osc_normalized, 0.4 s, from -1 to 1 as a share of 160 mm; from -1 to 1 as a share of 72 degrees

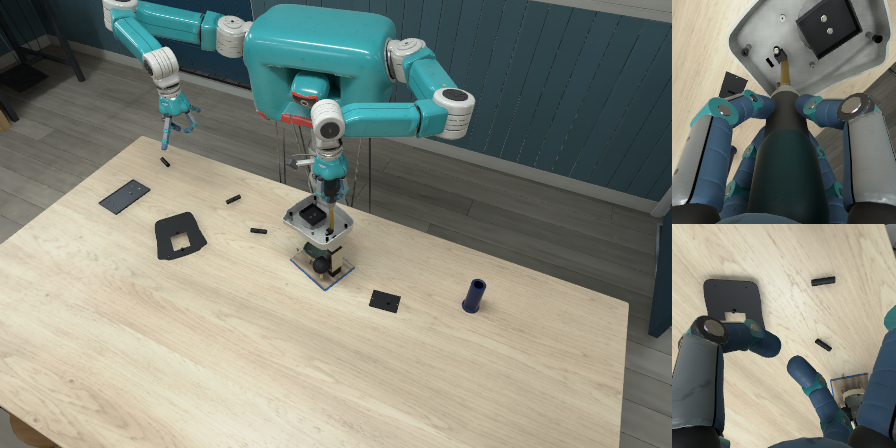R 327 -330 300, 0 0 -100, 0 100 0, 12, tips 0 -12 111, 96 0 109, 0 13 112, -95 0 109. L 470 175 316, -1 1 -100, -34 -94 -1, 22, tips 0 20 122, 17 0 123, 0 -16 123, -18 0 123. Base. Camera 1230 432 1079, -64 -21 -74, -30 96 -1

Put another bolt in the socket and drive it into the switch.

[0.000, 0.000, 0.000, 0.000, 0.000, 0.000, 0.81, 0.000, 0.000, 0.000, 0.000, 0.000, 0.000, 0.000, 0.000, 0.000, 0.000, 0.000, 0.000, 0.001, 0.000, -0.035, 0.000, 0.000, 0.000, 0.88, 0.000, 0.000, 0.000, 0.000, 0.000, 0.000, 0.000, 0.000, 0.000, 0.000, 0.000, 0.000, 0.000, 0.000, 0.000]
